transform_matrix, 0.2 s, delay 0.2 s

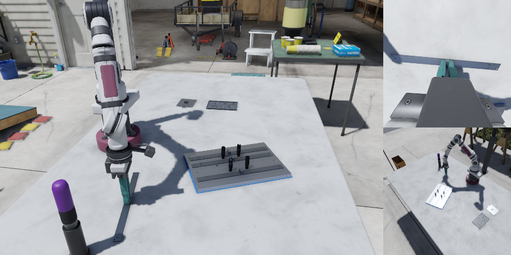R 167 -325 777, 0 0 -100, -20 98 -1, 7. Camera 501 -946 1355, -19 87 -46, 98 20 -3
matrix: -0.981 -0.196 0.002 0.167 -0.196 0.981 -0.005 -0.325 -0.001 -0.005 -1.000 0.777; gripper: 0.007

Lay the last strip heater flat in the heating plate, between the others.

matrix: -0.958 -0.286 0.004 0.183 -0.286 0.958 -0.006 -0.322 -0.002 -0.006 -1.000 0.804; gripper: 0.000
